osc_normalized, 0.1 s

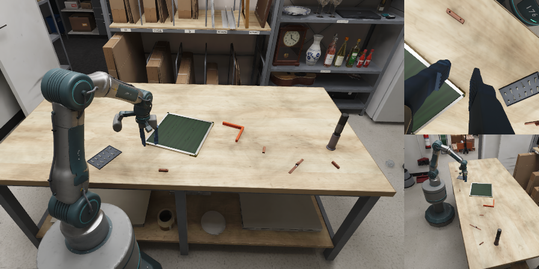R 447 -152 111, -2 5 -100, -24 97 5, 39. Base. Camera -475 -443 926, 77 1 -63, 3 -100 1

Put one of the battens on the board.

[0.034, 0.138, -0.019, 0.008, 0.001, 0.030, 0.12, 0.000, 0.000, 0.000]
